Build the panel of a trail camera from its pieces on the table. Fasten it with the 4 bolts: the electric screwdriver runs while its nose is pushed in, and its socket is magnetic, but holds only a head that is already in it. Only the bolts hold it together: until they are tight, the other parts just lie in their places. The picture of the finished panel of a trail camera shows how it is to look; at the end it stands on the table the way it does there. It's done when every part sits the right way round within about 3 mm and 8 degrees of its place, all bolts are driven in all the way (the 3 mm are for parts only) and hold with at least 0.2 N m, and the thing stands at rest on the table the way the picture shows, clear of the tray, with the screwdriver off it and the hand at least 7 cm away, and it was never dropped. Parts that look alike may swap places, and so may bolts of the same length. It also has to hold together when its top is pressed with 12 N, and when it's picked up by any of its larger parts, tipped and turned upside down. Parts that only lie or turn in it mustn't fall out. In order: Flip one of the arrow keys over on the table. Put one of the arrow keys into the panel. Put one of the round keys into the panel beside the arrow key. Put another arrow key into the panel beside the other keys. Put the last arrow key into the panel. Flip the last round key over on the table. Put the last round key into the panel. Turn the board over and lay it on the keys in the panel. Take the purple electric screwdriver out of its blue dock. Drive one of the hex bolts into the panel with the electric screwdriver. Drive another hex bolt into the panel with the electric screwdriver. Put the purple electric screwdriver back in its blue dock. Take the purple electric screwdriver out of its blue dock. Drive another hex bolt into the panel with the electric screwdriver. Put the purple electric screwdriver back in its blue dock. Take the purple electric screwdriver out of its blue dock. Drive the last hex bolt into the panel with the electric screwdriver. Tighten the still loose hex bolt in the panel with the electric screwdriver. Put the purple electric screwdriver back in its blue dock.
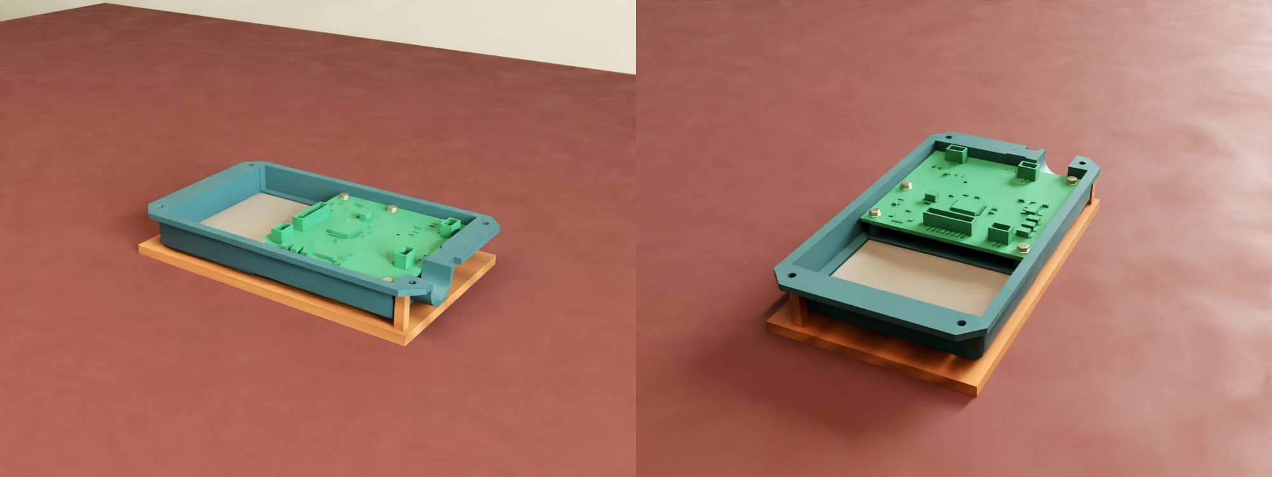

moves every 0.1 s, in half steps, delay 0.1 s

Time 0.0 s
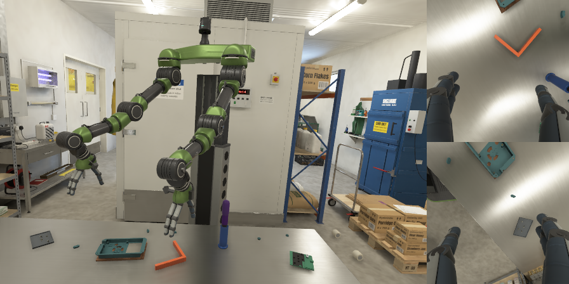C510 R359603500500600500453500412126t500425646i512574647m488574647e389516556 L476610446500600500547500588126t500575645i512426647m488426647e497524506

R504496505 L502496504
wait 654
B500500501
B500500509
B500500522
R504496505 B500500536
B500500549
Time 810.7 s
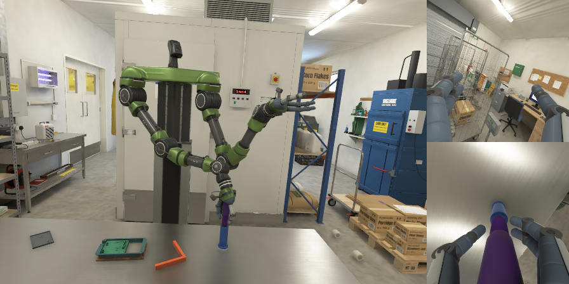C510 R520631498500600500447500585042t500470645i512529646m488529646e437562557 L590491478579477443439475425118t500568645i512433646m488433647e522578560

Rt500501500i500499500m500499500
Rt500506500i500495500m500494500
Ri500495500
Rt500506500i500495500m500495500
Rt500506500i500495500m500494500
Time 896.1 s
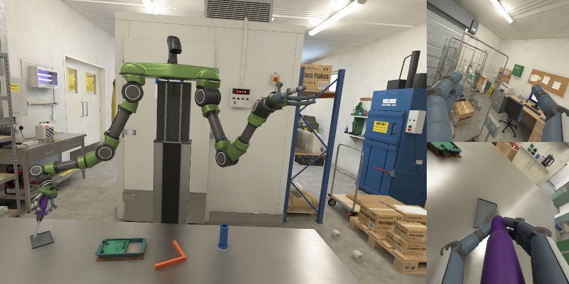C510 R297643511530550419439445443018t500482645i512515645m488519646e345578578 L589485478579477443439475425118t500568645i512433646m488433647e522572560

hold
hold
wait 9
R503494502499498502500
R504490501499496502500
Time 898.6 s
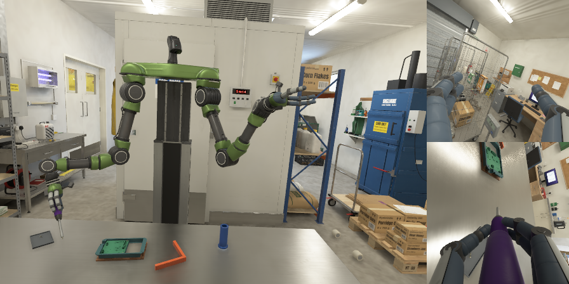C510 R325634501554555437512420441018t500482645i512515645m488518646e364583580 L589485478579477443439475425118t500568645i512433646m488433647e522572560

R591476465479440544500m500470484
R591476465479440544500
R591474465479438544500
R592472464479438544500t500528486
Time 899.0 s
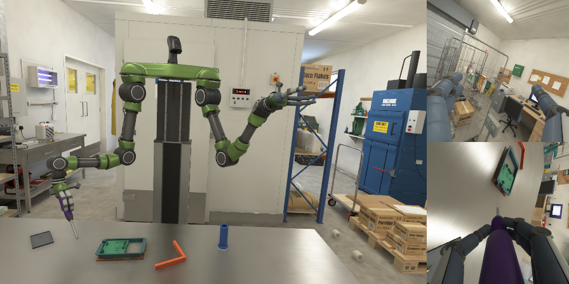C510 R342630494559565451554424464018t500482645i512515645m488518646e373585583 L589485477579477443439475425118t500568645i512433646m488433647e522572560

R592470464479438544500
R590472463480438543500
R589472464480440543500
R591472465480440543500
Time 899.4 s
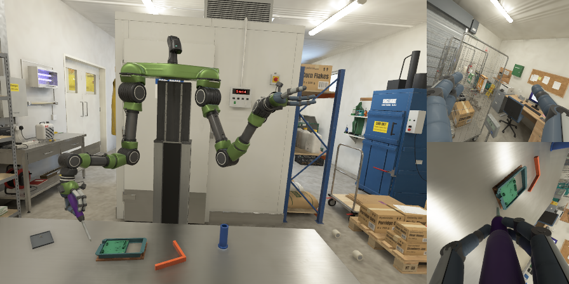C510 R356627489557574463577436491018t500482645i512515646m488518646e376585585 L589485478579477443439475425118t500568645i512433646m488433647e522572560

R594474468479440544500
R594474468479438544500
R594476468479438544500
R594476468480440543500
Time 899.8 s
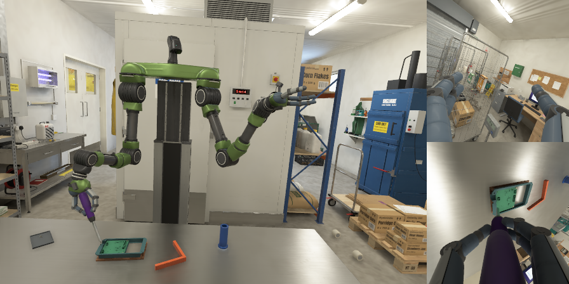C510 R370623484548583473587458526018t500482645i512515646m488519646e378585587 L589485477579477443439475425118t500568645i512433646m488433647e522572560

R588480469481444538500
R578486469485452534500
R564496475488462526500
R547502480490472520500
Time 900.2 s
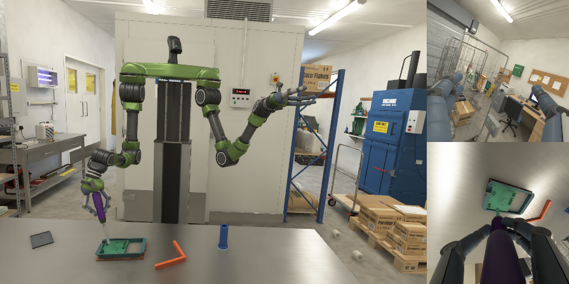C510 R385621478536591478581482556018t500482645i512515646m488519646e379585586 L589485478579477443439475425118t500568645i512433646m488433647e522572560

R530506490492482511500
R516508495
R507506498
hold
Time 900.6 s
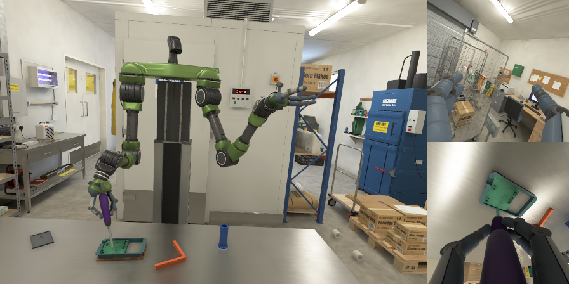C510 R391622476530593477574492567018t500482645i512515646m488519646e380585585 L589485477579477443439475425118t500568645i512433646m488433647e522572560

hold
Ri500485494
hold
hold
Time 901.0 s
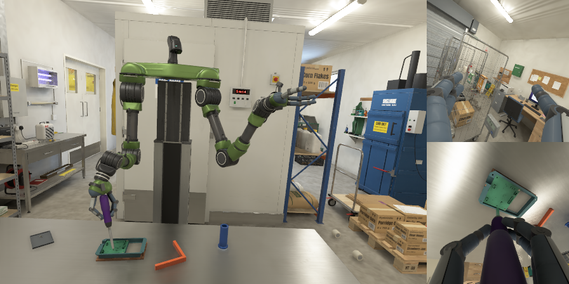C510 R392623475530593477574493567018t500482645i512515646m488519646e380585585 L589485478579477443439475425118t500568645i512433646m488433647e522572560

hold
hold
hold
hold
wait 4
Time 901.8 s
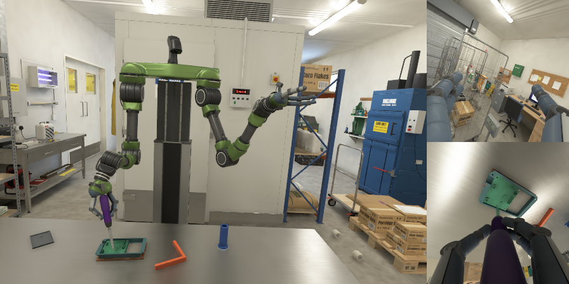C510 R392623475530593477574492567018t500482645i512515646m488519646e380585585 L589485478579477443439475425118t500568645i512433646m488433647e522572560

hold
hold
R498498503502500501500
hold
hold
R499496502
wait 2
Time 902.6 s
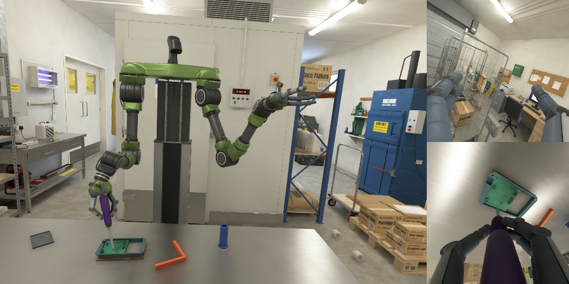C510 R392623475530593478574492567018t500482645i512515646m488519646e380585584 L589485478579477443439475425118t500568645i512433646m488433647e522572560

hold
hold
hold
hold
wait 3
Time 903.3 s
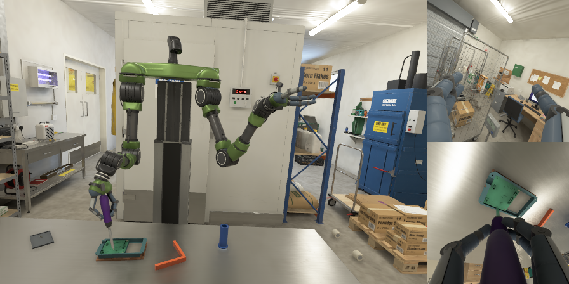C510 R392623475530593478574492567018t500482645i512515646m488519646e380585584 L589485478579477443439475425118t500568645i512433646m488433647e522572560

hold
Rm500470485
hold
hold
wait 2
